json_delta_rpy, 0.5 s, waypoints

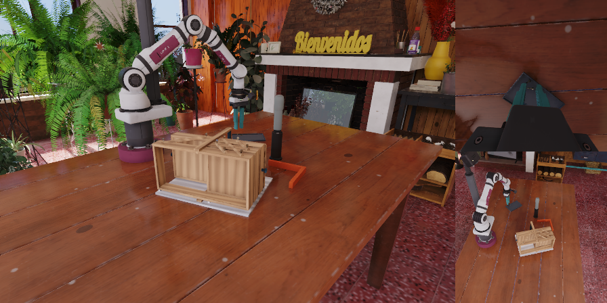R 101 444 46, 0 0 -100, 15 99 0, 20. Camera 954 -446 395, -67 65 -36, 69 72 -1

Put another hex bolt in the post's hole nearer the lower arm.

{"arm": {"position": {"x": 20.9, "y": -2.3, "z": -27.9}}}
